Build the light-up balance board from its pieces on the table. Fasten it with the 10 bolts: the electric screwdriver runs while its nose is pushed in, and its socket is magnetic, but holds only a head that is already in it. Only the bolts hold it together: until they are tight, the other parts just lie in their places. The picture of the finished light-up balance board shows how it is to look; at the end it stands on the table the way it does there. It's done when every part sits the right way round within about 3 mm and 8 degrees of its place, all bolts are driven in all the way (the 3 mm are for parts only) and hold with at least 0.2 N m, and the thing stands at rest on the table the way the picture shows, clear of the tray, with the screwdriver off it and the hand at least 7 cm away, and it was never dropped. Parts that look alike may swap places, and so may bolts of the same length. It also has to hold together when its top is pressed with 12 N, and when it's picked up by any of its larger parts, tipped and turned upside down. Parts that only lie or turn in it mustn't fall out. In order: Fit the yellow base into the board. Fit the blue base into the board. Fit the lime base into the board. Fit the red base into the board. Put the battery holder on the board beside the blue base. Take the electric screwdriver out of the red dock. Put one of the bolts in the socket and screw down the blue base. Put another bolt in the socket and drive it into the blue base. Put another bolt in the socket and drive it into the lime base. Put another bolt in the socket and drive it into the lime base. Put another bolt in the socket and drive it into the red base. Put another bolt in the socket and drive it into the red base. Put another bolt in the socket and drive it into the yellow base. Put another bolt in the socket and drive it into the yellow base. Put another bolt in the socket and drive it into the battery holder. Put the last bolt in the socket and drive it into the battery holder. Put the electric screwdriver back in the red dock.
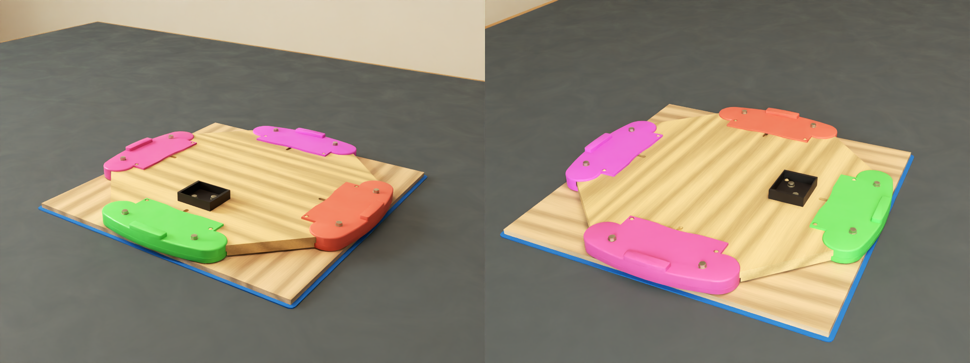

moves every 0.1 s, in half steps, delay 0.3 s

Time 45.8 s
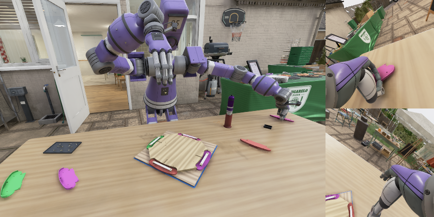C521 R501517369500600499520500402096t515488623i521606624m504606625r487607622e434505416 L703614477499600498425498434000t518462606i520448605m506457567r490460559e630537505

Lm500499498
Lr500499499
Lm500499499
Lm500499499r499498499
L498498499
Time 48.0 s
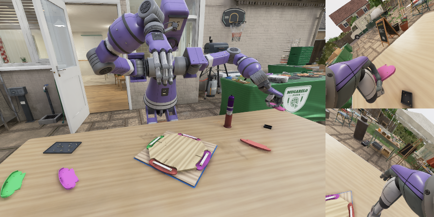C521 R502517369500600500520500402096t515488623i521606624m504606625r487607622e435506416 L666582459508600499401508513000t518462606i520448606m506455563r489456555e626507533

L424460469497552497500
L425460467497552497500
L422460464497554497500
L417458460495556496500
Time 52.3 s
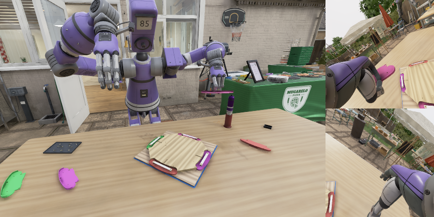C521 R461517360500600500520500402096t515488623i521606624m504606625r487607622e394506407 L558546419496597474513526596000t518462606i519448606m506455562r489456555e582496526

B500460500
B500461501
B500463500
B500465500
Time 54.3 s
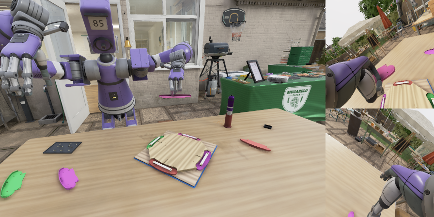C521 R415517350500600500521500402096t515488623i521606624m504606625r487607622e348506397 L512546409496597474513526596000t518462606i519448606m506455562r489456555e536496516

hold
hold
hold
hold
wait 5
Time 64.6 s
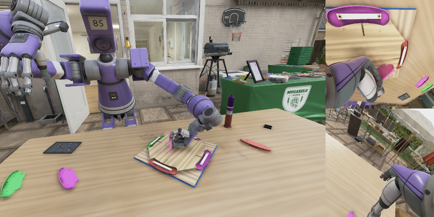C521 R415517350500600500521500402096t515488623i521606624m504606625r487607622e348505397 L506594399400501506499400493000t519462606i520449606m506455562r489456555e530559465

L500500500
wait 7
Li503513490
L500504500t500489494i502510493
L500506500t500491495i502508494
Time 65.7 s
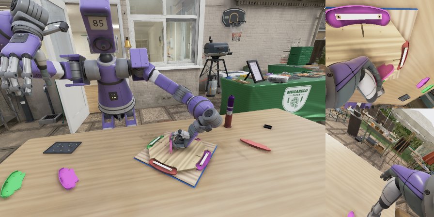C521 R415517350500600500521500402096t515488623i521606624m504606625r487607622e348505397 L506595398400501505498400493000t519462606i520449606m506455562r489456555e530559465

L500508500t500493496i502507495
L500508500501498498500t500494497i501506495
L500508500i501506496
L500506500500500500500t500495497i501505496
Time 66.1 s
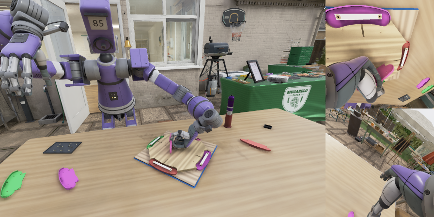C521 R415517350500600500521500402096t515488623i521606624m504606625r487607622e348505397 L506596398400501505498400493000t518462606i519449606m506455562r489456555e529560465

Lt500495498
Li501504497
Li501503498
hold
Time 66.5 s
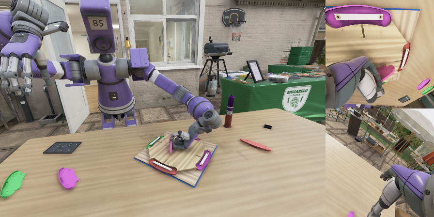C521 R415517350500600499521500402096t515488623i521606624m504606625r487607622e348505397 L506597398400502505498400493000t518463607i520450605m506455562r489456555e529560465

hold
Lt501494497i500502499
Le494510500
hold
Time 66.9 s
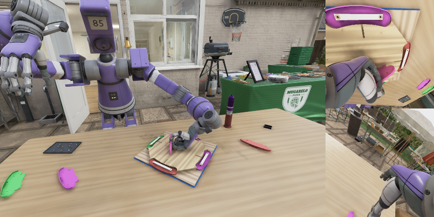C521 R415517350500600500521500402096t515488623i521606624m504606625r487607622e348505397 L506597398400502505498400493000t518464607i520450605m506455562r489456555e529560465

hold
hold
hold
Lt500495497i500501499
Lt501496498i500499500
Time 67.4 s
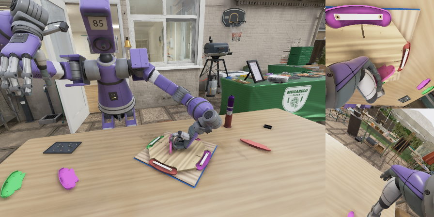C521 R415517350500600499521500402096t515488623i521606624m504606625r487607622e348506397 L506597398400502505498400493000t518464607i520450605m506455562r489456555e529561465

Lt500497499m500500501r500501501
L504504501501500498500t500498499i499498501m500501502r501501502
L510504502501500496500i499498502m500501504r501501503
L513502500500500496500i499498502m500501504r500501504
L515502499500500496500t500498499m500500504
L515502499500500496500m500500503r500501503
L515504499500500496500i500499500m500500503r500501502
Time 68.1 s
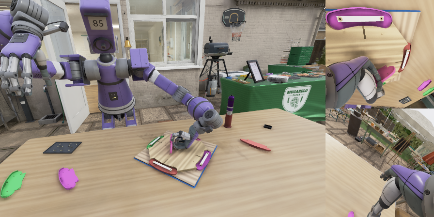C521 R415517350500600500521500402096t515488623i521606624m504606625r487607622e348506397 L508597398400504505496400493000t518464607i519447607m507456566r490458558e529560465

L513504500500500496500m500500503r500501502
L513502500501500496500r500501502
L509502499501500496500
Lm500500501
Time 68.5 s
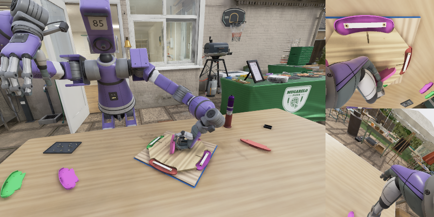C521 R415517350500600500521500402096t515488623i521606624m504606625r487607622e348506397 L511598398400507505493400493000t518464607i519446607m507456570r490459562e529559464

Lr500500501
hold
Le490514498
hold
Lm500500501
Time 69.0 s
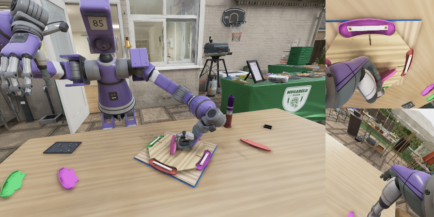C521 R415517350500600499521500402096t515488623i521606624m504606625r487607622e348506397 L512598398400509505491401493000t518463606i519447607m507456571r490460563e529559463

hold
hold
hold
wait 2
L500500500498500499500
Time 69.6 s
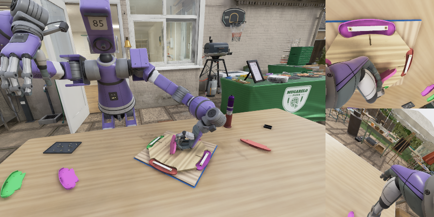C521 R415517350500600499521500402096t515488623i521606624m504606625r487607622e348506397 L512598398401509505491401493000t518463606i519446607m507456572r490460564e528560463

L500500500497500497500t500501500i500497501m500500501r500500501
L500498500496500494500t500503500i499494501m500500502r500500502
L502498501493502489500t500504501i499493501
L503496499491502484500t500503500
L502496501490500481500t499507501i498489500
L502496501491500478500t500507501i499490500
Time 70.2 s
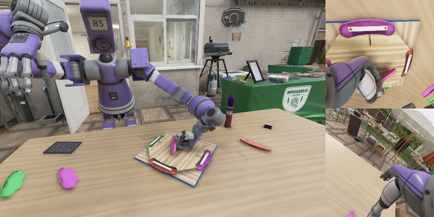C521 R415517350500600500521500402096t515488623i521606624m504606625r487607622e348506397 L512598398401511505488401495000t518464606i519445607m507456573r490460565e529560464

L504496501493500474500i499494500
L504500500496500471500t500503499
L503500499497500469500t499506500i499496500
L502500501498500465500
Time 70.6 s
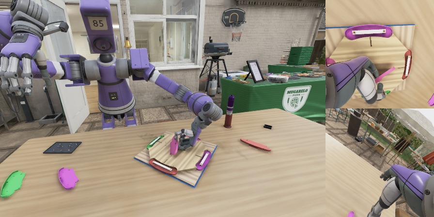C521 R415517350500600500521500402096t515488623i521606624m504606625r487607622e348506397 L512598398404528504472404501012t517472607i517432608m507456574r490460566e532559470

L500502500499500463500t499505500
L500506500499500463500t500503499i500498499
L499506497497500463500t499506500i500495500
L498506499497500463500t499505500
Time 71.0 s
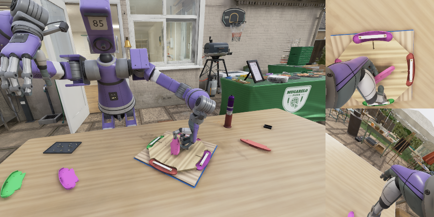C521 R415517349500600500521500402096t515488623i521606624m504606625r487607622e348506397 L513599398413550504450413503020t517478607i517428608m507456574r490460566e534556473

L496508499498500465500i499496500
L496510500500500466500t500503501i499497501
L494510500498500465500t499507509i498492509
L496508500499500470500t499510514i499490514
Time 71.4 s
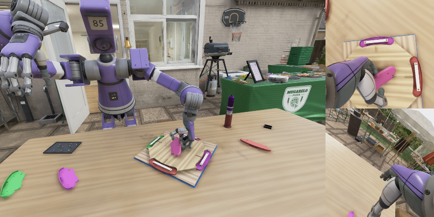C521 R415517350500600500521500402096t515488623i521606624m504606625r487607622e348506397 L514601398430571503429430504028t516483607i517423608m507456574r490460566e534555473

L496502500498500476500t499509512
L497494501498500482500i501496506
L498492499500500489500t499502502i501493503
L503484499500500494500t500500501
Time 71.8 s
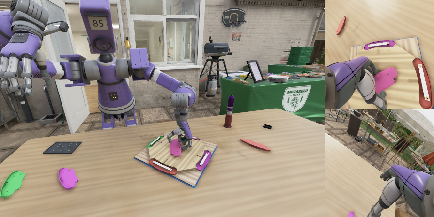C521 R415517350500600499521500402096t515488623i521606624m504606625r487607622e348505397 L514603398448585502415448504040t515492618i514417618m507456574r490460566e534556471

L505476498i500495501
L507472498501502498500t501497496i500505493
L507472498501508498500t500495492
L506476500499516497500t500495492i499506493
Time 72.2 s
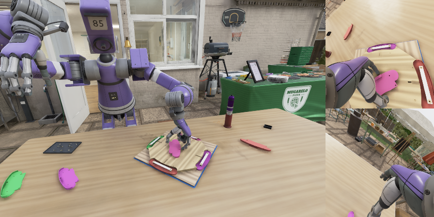C521 R415517349500600500521500402096t515488623i521606624m504606625r487607622e348506397 L514600398455589502411455505046t514495622i516411623m507456574r490460566e534555470

L503482499497528497500t500497499i500502501
L499488497496540494500t500493499i500507499m500500498r500500498
L496494499496552492500t500500499i500500498m499500500r500500501
L496500500495556492500i500499497r500500501
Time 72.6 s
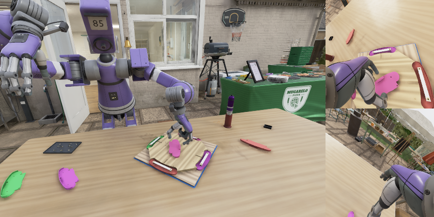C521 R415517349500600500521500402096t515488623i521606624m504606625r487607622e348506397 L515595398457590505411456512037t515489614i515417616m507456574r490460566e535553470

L494502500494558493500e511482517
L494502500494558493500t500502499m500500501
L492500499495558492500
L493502502495558492500
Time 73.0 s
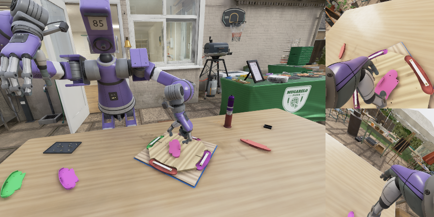C521 R415517349500600500521500402096t515488623i521606624m504606625r487607622e348505397 L515594398466593516419462545036t515488614i515418614m506456574r490460566e537550473

L494500500494558493500
L494500500493556495500
L493500502491558496500
L494500504490560498500
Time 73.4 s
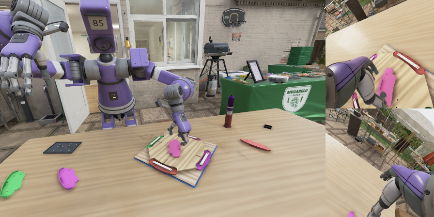C521 R415517349500600500521500402096t515488623i521606624m504606625r487607622e348505397 L514595398480595524443469576037t515489613i515417614m506457574r490460566e538547476

L494500504489560500500
L495500502489562500500
L495502502491560501500
L493502502491560501500
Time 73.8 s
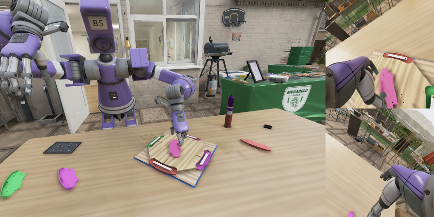C521 R415517350500600500521500402096t515488623i521606624m504606625r487607622e348505397 L513595399492597523479475595037t515489613i515417614m506456574r490460566e540544481

L495502502489556502500
L497500503489556502500
L497500503490556503500
L497500501492556504500
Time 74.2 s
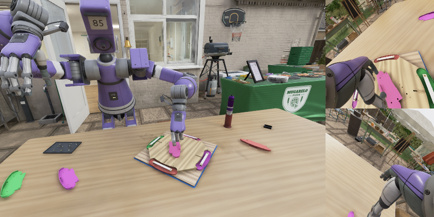C521 R415517349500600500521500402096t515488623i521606624m504606625r487607622e348505397 L512595399501598518520482596037t515489613i515417614m506456574r490460566e541542484

L497502501494554504500
L497502503493556506500
L497500503495556507500e496508482
L497500503495556509500
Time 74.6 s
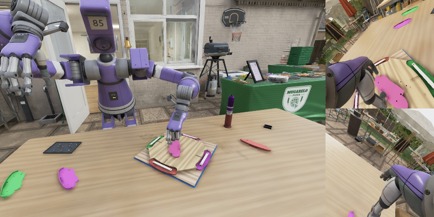C521 R415517350500600500521500402096t515488623i521606624m504606625r487607622e348505397 L512595399504599511552489585037t515489613i515417614m506456574r490460566e541542485

L497500501496556509500
L497502501496558509500
L497502501495558507500
L497502503495556507500
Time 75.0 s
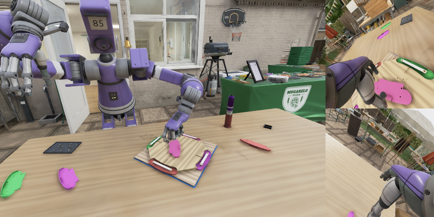C521 R415517350500600500521500402096t515488623i521606624m504606625r487607622e348505397 L511595399501600504584497554037t515489613i515417614m506456574r490460566e540545479

L497502501497552507500
L497502501497546507500
L498502499499532504500
L500500500499518502500
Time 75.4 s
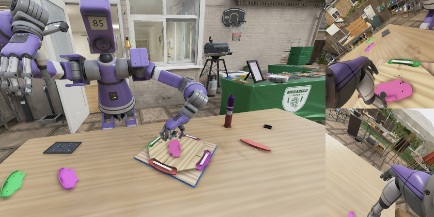C521 R415517349500600499521500402096t515488623i521606624m504606625r487607622e348505397 L510595399497600501598503521037t515489613i515417614m506456574r490460566e538549473

L500500500500508500500
hold
hold
hold
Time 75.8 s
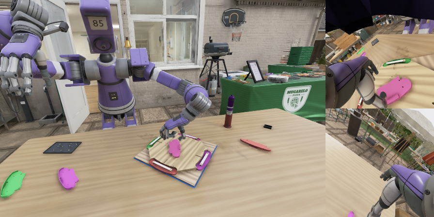C521 R415517349500600499521500402096t515488623i521606624m504606625r487607622e348505397 L510595399493600500600507496037t515489613i515417614m506456574r490460566e535551467

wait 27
L503506503
L507512505
L509520510
L512528513
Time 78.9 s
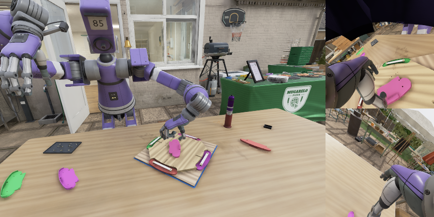C521 R415517349500600500521500402096t515488623i521606624m504606625r487607622e348505397 L510596400494600500600506495037t515489613i515417614m506456574r490460566e535551467

L511534515500502500500
L510534514
L507528509
L505520504
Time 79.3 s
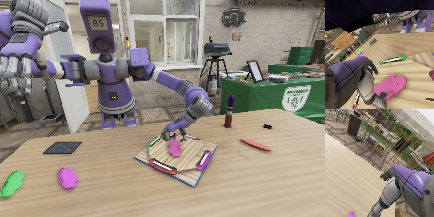C521 R415517350500600500521500402096t515488623i521606624m504606625r487607622e348505397 L512600402494600500600507495037t515489613i515417614m506456574r490460566e535551468

L502512501
L500508500
hold
hold
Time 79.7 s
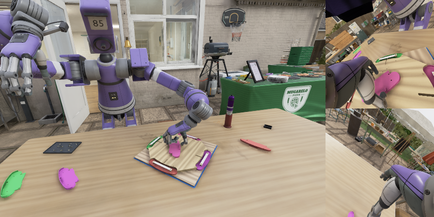C521 R415517350500600500521500402096t515488623i521606624m504606625r487607622e348505397 L513606403493600500600507494037t515489613i515417614m506456574r490460566e535553470

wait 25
L498504499
L498510499
L500514500
L500512500
L500510500
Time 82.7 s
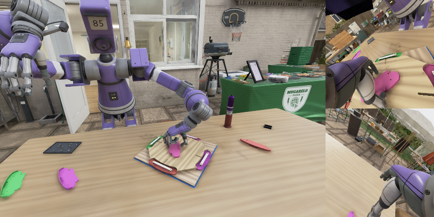C521 R415517350500600500521500402096t515488623i521606624m504606625r487607622e348505397 L513606403494600500600506494037t515489613i515417614m506456574r490460566e534553469

L498510499
L498508499
L498506499
Lt500501502
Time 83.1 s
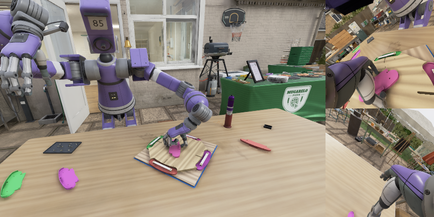C521 R415517350500600499521500402096t515488623i521606624m504606625r487607622e348505397 L513608403494600500600506494036t515488612i515417614m506456574r490460566e534554469

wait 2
Lt500501502
hold
Le489520500
hold
Lt499502501
